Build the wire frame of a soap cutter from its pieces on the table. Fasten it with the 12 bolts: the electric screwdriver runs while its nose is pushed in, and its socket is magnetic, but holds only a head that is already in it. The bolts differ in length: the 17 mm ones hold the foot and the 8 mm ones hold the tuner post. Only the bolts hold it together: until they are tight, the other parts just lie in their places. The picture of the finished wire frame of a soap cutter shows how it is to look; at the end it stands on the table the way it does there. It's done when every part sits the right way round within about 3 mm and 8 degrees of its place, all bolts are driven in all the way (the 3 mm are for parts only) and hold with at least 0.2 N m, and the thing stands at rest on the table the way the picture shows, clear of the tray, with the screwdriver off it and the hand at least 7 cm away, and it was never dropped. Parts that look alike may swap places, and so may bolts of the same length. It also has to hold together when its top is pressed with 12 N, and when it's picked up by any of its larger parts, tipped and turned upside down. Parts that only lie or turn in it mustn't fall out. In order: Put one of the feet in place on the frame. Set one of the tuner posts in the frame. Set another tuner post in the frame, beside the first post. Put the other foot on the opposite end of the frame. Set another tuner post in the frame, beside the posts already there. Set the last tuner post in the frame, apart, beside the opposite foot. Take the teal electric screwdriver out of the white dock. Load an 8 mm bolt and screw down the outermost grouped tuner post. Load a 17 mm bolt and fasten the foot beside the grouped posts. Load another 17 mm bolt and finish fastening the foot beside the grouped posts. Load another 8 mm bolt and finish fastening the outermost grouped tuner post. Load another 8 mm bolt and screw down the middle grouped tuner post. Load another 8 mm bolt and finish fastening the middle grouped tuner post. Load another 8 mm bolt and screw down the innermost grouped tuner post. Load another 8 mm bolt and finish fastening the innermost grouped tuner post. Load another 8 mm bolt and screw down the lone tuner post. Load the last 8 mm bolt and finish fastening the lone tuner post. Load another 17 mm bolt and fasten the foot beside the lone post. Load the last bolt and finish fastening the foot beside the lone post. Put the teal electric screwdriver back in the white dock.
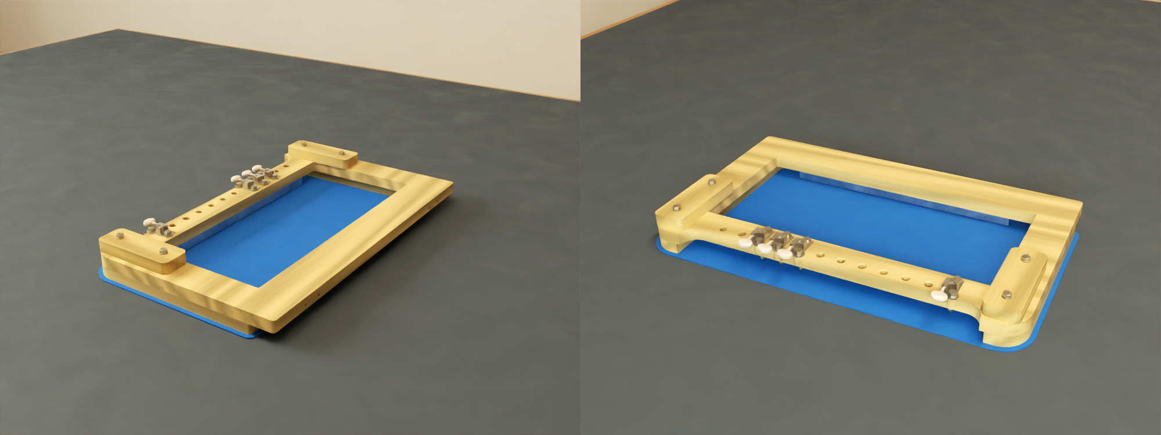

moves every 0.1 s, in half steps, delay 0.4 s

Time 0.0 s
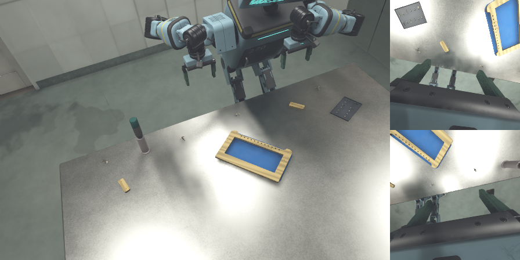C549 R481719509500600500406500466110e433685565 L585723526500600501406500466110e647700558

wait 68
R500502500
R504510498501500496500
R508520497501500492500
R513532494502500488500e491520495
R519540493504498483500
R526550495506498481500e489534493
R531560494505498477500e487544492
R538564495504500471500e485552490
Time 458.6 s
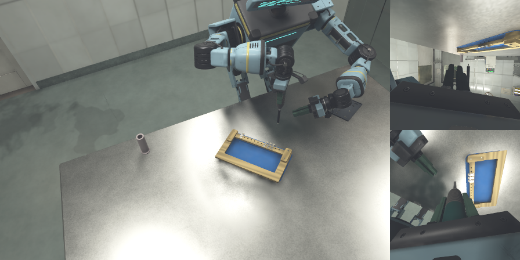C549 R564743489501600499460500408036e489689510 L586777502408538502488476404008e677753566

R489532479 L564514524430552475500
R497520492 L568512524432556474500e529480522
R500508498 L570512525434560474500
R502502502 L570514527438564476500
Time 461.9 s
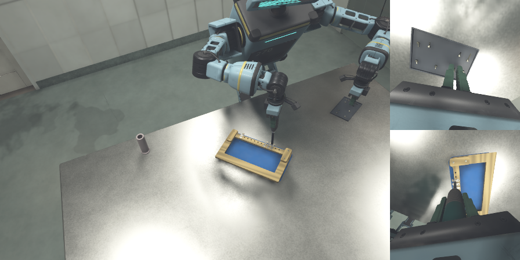C549 R556758472501600499460500408036e486698507 L666798532496600503563500577008e706737597

hold
hold
hold
hold
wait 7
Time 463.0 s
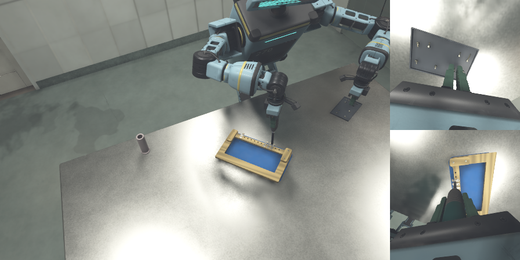C549 R556758472501600499460500408036e486698507 L666798532496600503563500577008e706737597

hold
hold
hold
hold
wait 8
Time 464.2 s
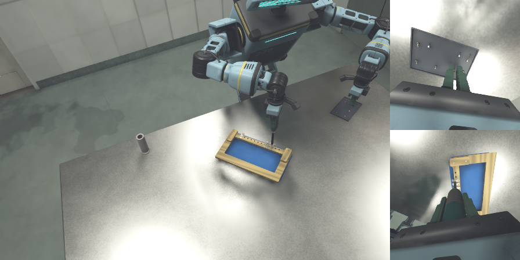C549 R556758472501600499460500408036e486698507 L666798532496600503563500577008e706737597

hold
hold
hold
hold
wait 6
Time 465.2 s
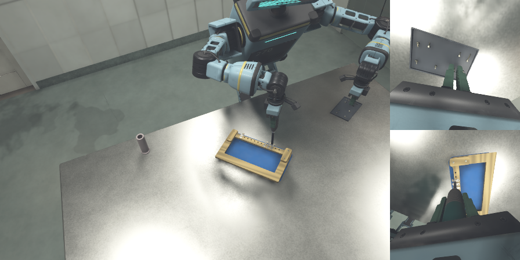C549 R556758472501600499460500408036e486698507 L666798532496600503563500577008e706737597

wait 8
R500500500 L500502500
R500502500 L500506500
R500504500 L500510500
R500504502 L500512500
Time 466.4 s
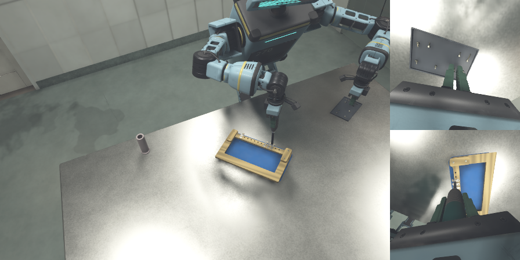C549 R556758472501600499460500408036e486698507 L666798532496600503563500577008e706737597

R500502502 L500512500
R500502500 L500510500
R500502500 L500506500
R498502500 L498504500
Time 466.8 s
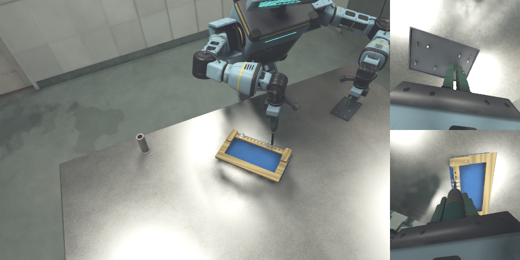C549 R556759472501600499460500408036e486698507 L666800532496600503563500577008e706738597

hold
R500500500
L500502502
L500502502500500500493
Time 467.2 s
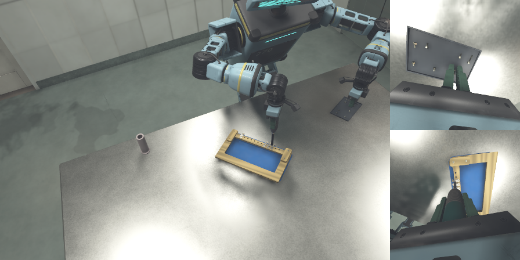C549 R556760472501600499461500408036e486699507 L666802531496600503563500577008e705739596

hold
hold
hold
hold
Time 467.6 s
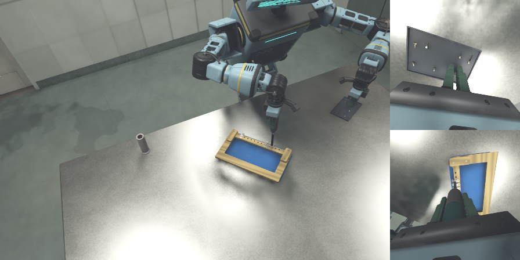C549 R556760472501600499460500408036e486699507 L666802531496600503563500577008e705739597

hold
hold
hold
hold
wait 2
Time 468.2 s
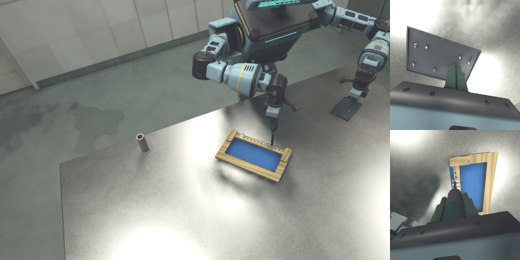C549 R556760472501600499460500408036e486699507 L666802532496600503563500577002e705739597

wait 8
R500498500 L500502500
R500502500 L500498500
R500504500 L500494500
R500508500 L500478500500498502500
R498510500 L498464498500494502500
R498510500 L487456494503482506500e501480492
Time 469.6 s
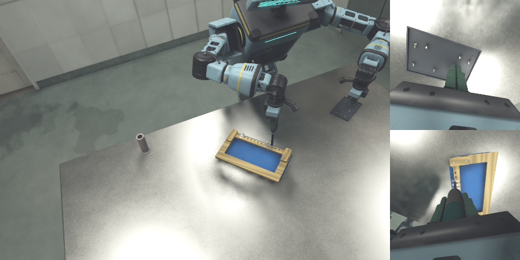C549 R556760472501600499461500408036e486699507 L666802532496600503563500577002e705739597

R498510500 L472458489503466510500
L456468484508444515500
R500508500 L443480479511428521500
L432488474517416524500
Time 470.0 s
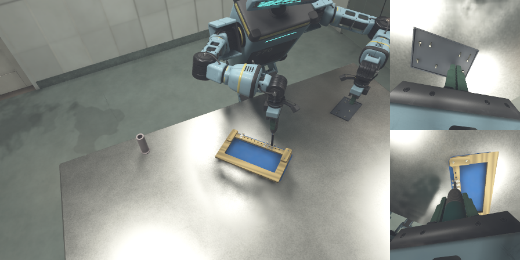C549 R556761472501600499461499408036e486700507 L664795531494600503558501581002e706736596

R500508500 L428488473521408525500e484510472
L428488471525410525500
R500508500 L432488472529414524500
L432488472534416526500
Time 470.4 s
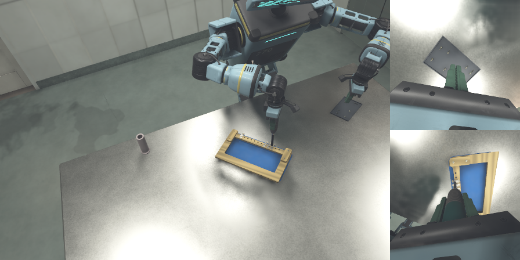C549 R556761472501600499461499408036e486700507 L653790527478598505512498599002e703737591

L430490473538418525500e483514474
L428490473544422525500
L430492475547424524500
R500508500 L432490472549426524500
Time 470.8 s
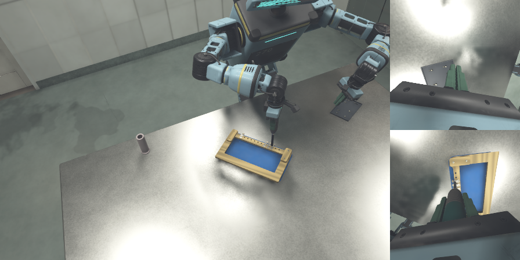C549 R556761472501600499461499408036e486700507 L638787521458591504452474584002e700740586

L434490472554428525500
L434490472558432525500e477512477
R498508500 L434490472560434525500
L434488472564438524500
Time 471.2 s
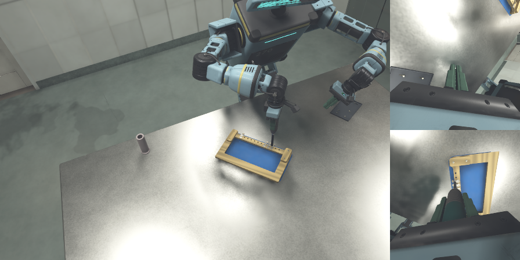C549 R556761472501600499461499408036e486700507 L624785516442581505426445540002e696743581

R500508500 L434486472568442526500
L432484472572444527500
R500510500 L430486471578444526500e466514474
L430486473580450526500
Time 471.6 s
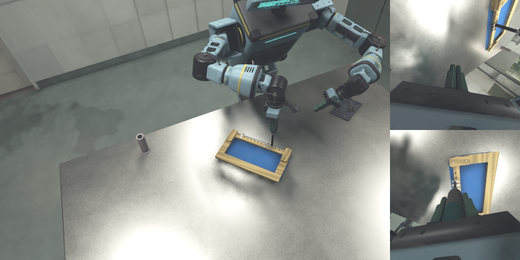C549 R556762472501600499461500408036e486700507 L610783510426567504434429475002e691746575

L432486472578456526500
L432490476570464523500
L429494481559472519500e461512477
R500508500 L430498487540482513500
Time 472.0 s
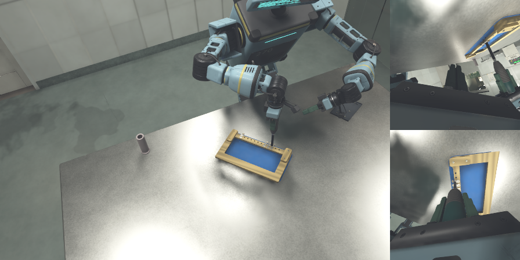C549 R556762472501600499461499408036e486700507 L593779504412547503473456414002e681751568

L436502492523490507500
L453506496511496505500
L469506498
L486504500
